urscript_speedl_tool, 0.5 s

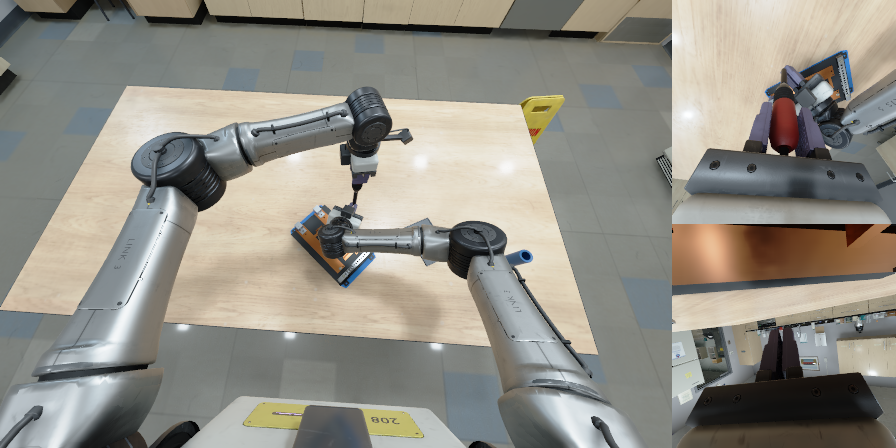R 52 667 310, 35 53 78, -91 0 41, 3. L 58 480 325, 1 100 0, 11 0 -99, 30. Base. Camera 738, 0 93 36, 100 0 0

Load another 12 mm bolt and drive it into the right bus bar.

speedl(in_tool([0.002, -0.002, -0.004, 0.00, 0.00, 0.00]), a=5) # right
rq_move(255) # right
speedl(in_tool([-0.001, -0.001, 0.001, 0.01, 0.00, -0.38]), a=5) # left
rq_move(255) # left
set_base([0.000, 0.000, 0.000])
